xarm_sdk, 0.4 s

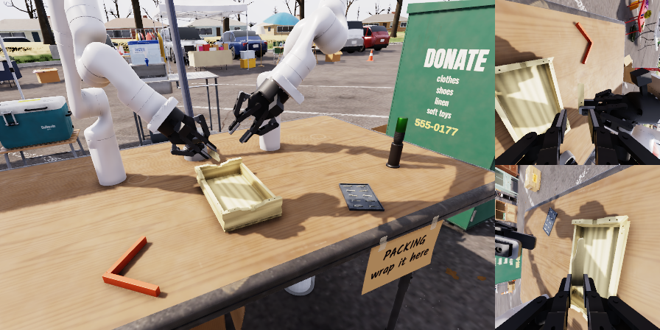R 408 -53 191, 13 67 -73, 11 -74 -67, 16. L 458 31 244, -15 -68 -72, -15 -70 70, 32. Camera 1073 -218 460, -83 35 -43, 41 91 -4
right.set_servo_cartesian([408.2, -53.0, 191.3, -137.5, -10.0, -0.5])
right.set_gripper_position(154)
left.set_servo_cartesian([457.5, 31.0, 243.8, 135.7, -0.2, -12.2])
left.set_gripper_position(321)

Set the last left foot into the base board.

right.set_servo_cartesian([413.2, -37.4, 194.0, -136.8, -13.6, 2.6])
right.set_gripper_position(1)
left.set_servo_cartesian([457.4, 31.0, 243.8, 135.7, -0.2, -12.2])
